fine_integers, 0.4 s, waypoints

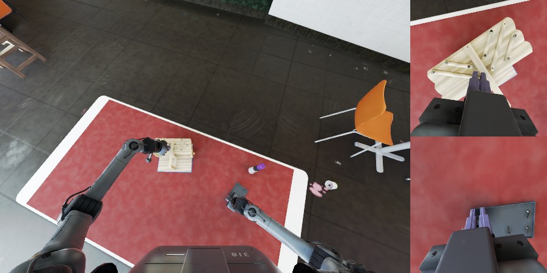R 158 -162 23, 13 17 -98, 81 -59 0, 10. L 473 247 180, 24 -22 -95, -71 -71 -1, 6. Base. Head 0 69. Camera 216 0 1050, 36 0 -93, 0 -100 0
15833,-16233,2304,-26987,-13762,-2986,969,47274,24651,17979,27655,-11470,4631,616,0,0,0,-11,11997

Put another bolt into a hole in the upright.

15832,-16237,2103,-26987,-13761,-2985,985,47280,24648,17885,27650,-11469,4634,17,7,-4,2,8,11994
